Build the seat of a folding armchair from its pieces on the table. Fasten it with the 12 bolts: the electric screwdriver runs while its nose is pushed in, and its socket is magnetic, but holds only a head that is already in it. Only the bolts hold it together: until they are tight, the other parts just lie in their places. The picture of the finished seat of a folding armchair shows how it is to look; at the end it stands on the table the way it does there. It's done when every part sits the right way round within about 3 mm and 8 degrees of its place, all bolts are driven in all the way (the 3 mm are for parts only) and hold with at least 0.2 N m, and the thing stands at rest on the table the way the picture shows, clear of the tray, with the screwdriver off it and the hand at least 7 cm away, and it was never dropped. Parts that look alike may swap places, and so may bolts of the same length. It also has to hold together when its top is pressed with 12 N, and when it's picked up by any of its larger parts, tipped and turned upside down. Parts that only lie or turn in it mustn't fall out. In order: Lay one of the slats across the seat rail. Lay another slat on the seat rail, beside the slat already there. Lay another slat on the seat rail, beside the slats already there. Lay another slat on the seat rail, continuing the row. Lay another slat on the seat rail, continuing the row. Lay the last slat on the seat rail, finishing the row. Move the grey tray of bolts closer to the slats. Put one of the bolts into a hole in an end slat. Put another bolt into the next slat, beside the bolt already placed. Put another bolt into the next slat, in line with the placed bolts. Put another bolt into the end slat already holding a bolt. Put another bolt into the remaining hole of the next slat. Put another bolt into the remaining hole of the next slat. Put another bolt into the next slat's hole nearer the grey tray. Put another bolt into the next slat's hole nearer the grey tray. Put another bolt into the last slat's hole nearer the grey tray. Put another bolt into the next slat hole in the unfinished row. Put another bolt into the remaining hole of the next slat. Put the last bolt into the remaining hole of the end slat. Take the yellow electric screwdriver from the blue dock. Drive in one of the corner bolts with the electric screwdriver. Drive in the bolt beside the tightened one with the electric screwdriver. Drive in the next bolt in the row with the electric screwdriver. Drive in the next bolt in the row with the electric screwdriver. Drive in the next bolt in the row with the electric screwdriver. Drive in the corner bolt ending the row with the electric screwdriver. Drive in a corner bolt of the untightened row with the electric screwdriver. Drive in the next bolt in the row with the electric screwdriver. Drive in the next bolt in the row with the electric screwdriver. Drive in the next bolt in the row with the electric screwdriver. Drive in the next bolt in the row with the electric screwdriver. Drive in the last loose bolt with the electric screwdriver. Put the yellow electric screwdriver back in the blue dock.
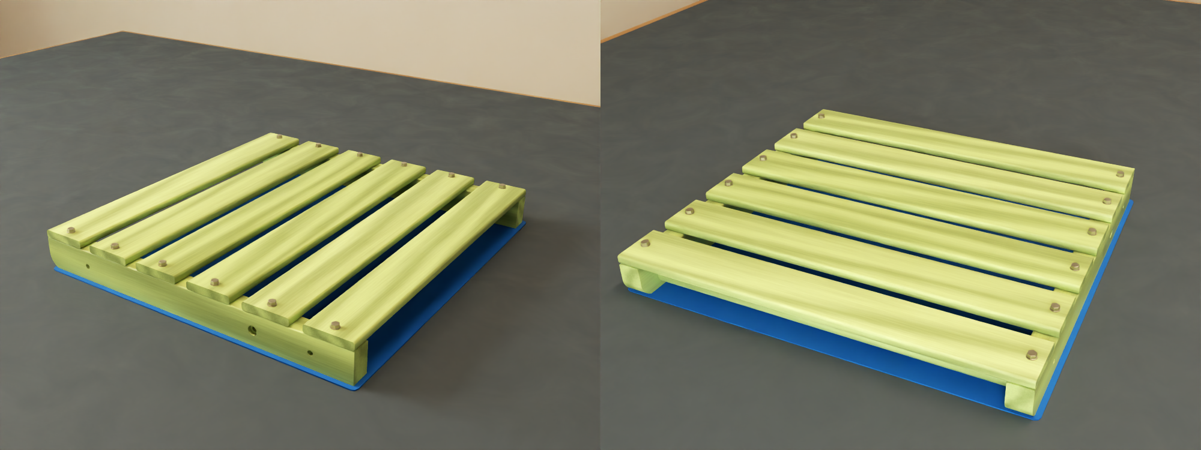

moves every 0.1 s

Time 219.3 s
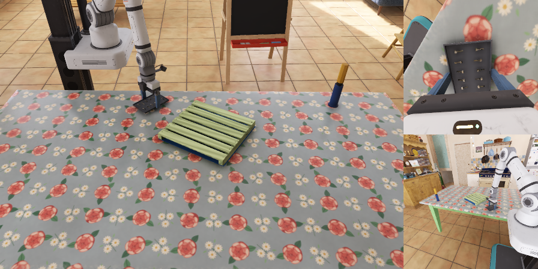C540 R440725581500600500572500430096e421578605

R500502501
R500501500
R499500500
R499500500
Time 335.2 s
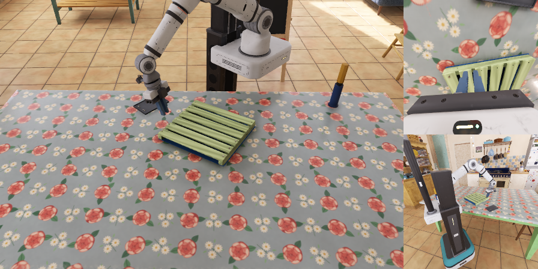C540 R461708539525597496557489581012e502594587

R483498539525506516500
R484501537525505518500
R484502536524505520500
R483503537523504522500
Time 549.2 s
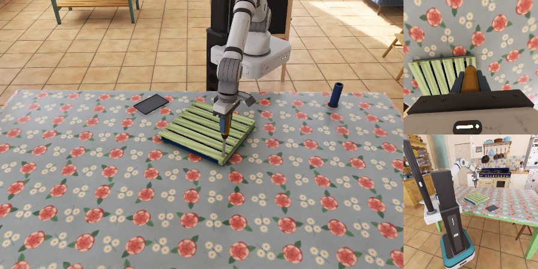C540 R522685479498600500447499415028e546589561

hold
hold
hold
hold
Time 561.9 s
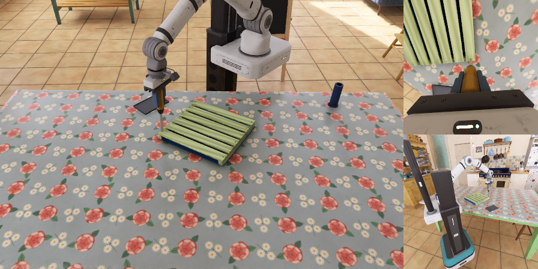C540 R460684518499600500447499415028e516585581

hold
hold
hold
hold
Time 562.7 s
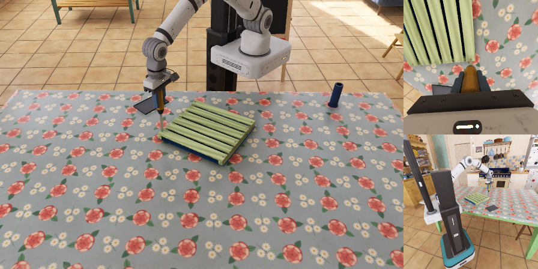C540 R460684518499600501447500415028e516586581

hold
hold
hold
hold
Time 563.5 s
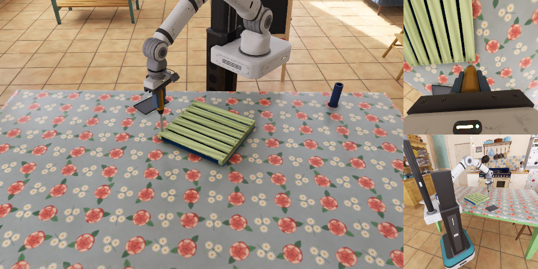C540 R460685518499600500447500415028e516586581

hold
hold
hold
hold
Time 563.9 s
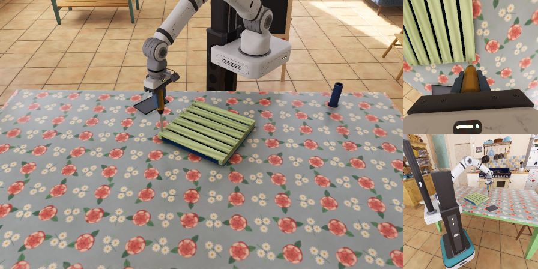C540 R460685518499600500447499415028e516586581

hold
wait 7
R501504499
R501497499
R504490503
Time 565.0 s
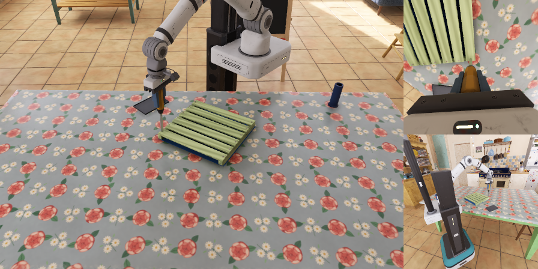C540 R460684518499600501447500415028e516585581

R508484510
R514482519
R516488525
R514500523
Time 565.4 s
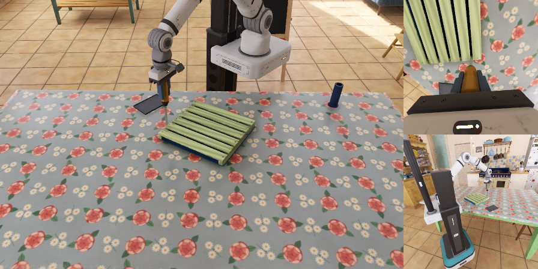C540 R465679524499600500447499415028e520578586

R510504516
R505504509
hold
R500500501
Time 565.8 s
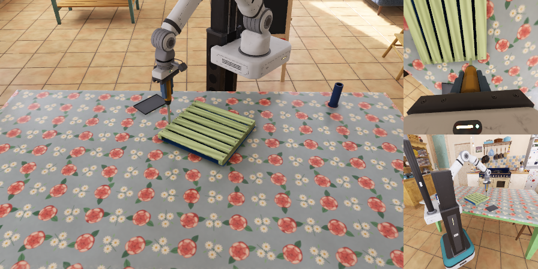C540 R467681529499600500447500415028e521575588

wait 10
R500500500
R501503500
R501505500
R501506500
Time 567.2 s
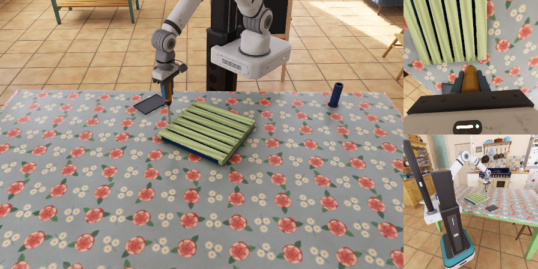C540 R467682529499600500447500415028e521575588

R500507500
hold
hold
R500505500
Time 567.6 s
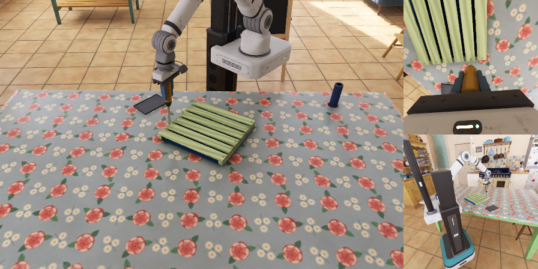C540 R467683528499600500447499415028e521575588

R501506501
hold
hold
R502506499
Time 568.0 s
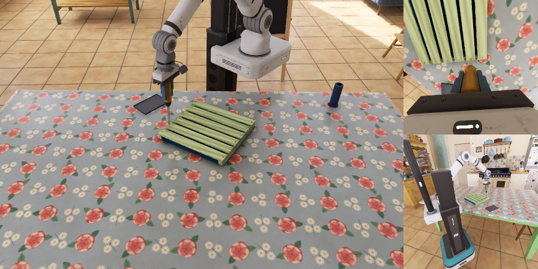C540 R467683529498600500447499415028e521576587

hold
R501506500500499499500
hold
hold
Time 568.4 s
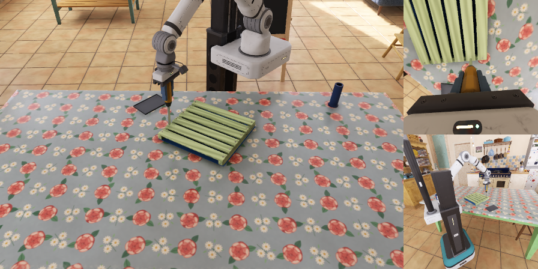C540 R467683529499600501448500415028e521576587

R501506500
R501505500
R501506500
hold
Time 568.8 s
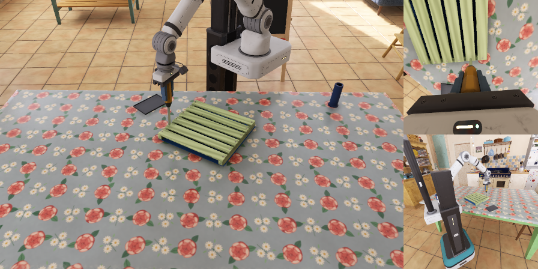C540 R467684529499600501448500415028e521576587

hold
hold
R501506500
hold
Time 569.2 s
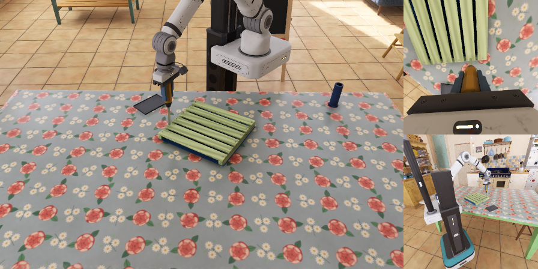C540 R467684529499600501448500415028e520576587

R501506500
hold
R501506500
hold
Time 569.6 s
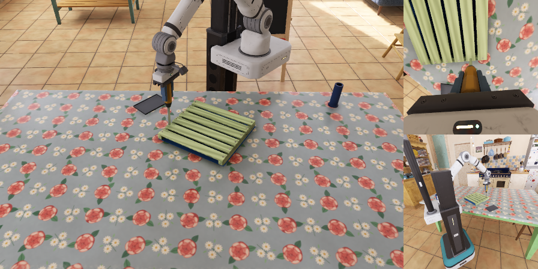C540 R467684529499600501448500415028e520576587

R501506500
hold
R501506500
hold
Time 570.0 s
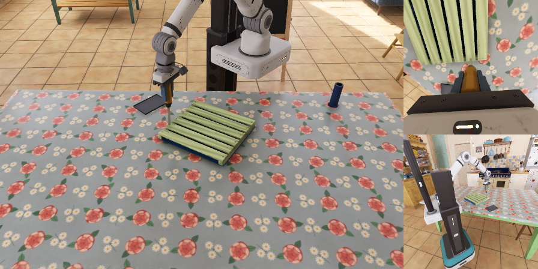C540 R467684529499600501448500415028e520576587

R501506500
hold
R501506500
hold
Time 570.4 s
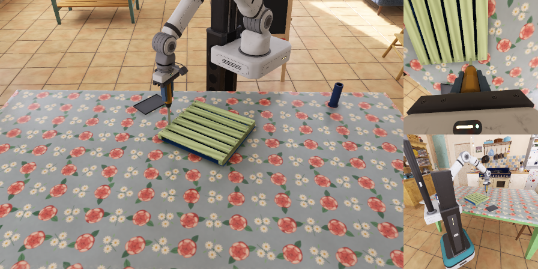C540 R467684529499600501448500415028e520576587

R501507500
R501506500
hold
R501506500
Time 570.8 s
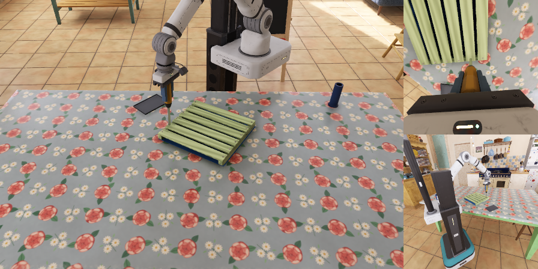C540 R467684529499600501448500415028e520576587

hold
R501506500
hold
R501506500
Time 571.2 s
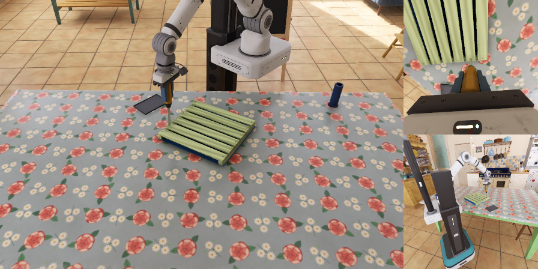C540 R467685529499600501448500415028e520576587

hold
R501506500
hold
R501506500
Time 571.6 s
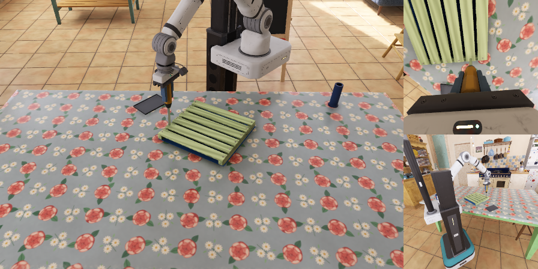C540 R467685529499600501448500415028e520577587

hold
R501506500
hold
hold
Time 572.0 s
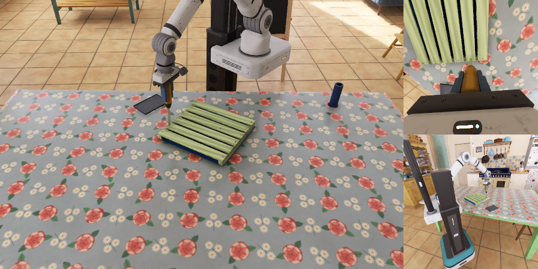C540 R467685529499600501448500415028e520577587

hold
hold
R501505500
R501499500
R502492501
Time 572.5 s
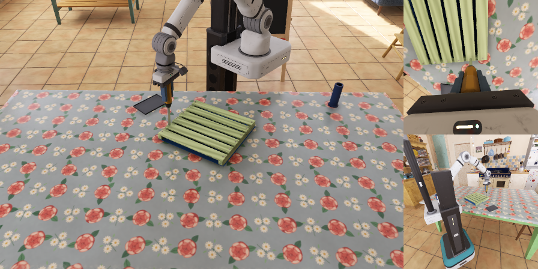C540 R467684529499600501448500415028e520576587

R506485507
R510480514
R514484521
R515495523
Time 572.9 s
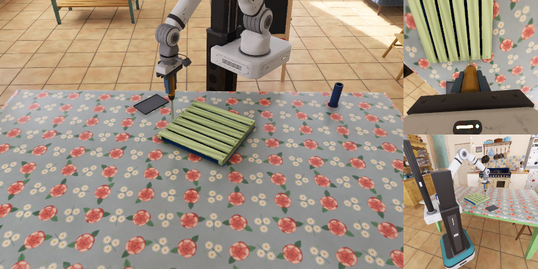C540 R471679535499600500448500415028e524571592

R513504519
R509505513
R504504506
hold
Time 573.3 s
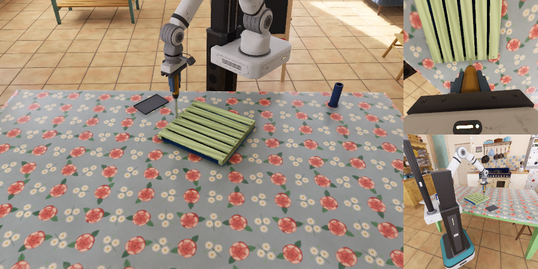C540 R474680539499600500448500415028e526567595

hold
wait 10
R500500500
R500503500
R500505501
